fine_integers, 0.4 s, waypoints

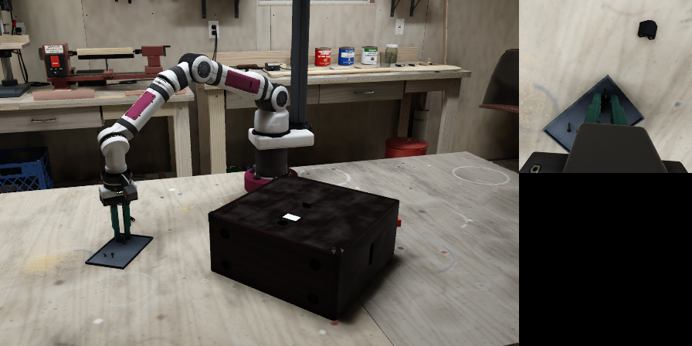R 252 -454 16, -7 -2 -100, -27 96 0, 13. Camera 1333 -389 553, -91 24 -34, 26 97 0
25150,-45439,1555,4203,-30457,140,1284

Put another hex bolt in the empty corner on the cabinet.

25214,-45464,1883,4204,-30458,146,1982
